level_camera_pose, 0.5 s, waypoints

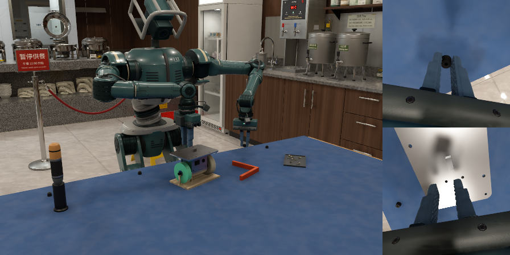R -18 429 1383, 0 100 0, 65 0 -76, 23. L 253 532 1688, 0 100 0, -96 0 27, 15. Base. Camera 590, 0 26 97, 100 1 0
R496607596500600500565500424023 L563633672500600500404500527015 B500500500

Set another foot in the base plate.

R446610583499600500533500406031 L541611633500600500404500526012
